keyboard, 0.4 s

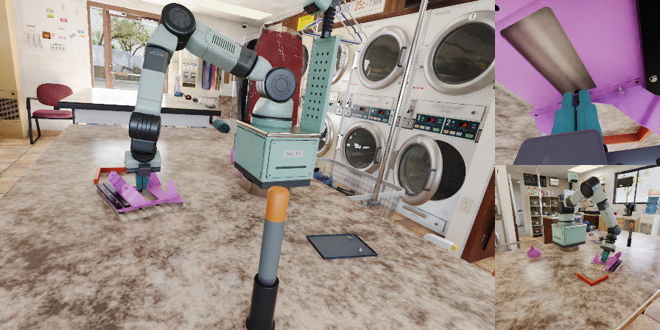R -303 333 803, -20 90 39, -89 0 -46, 6. Camera 371, 3 28 96, 99 -10 0

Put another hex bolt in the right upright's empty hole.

> f2 x6
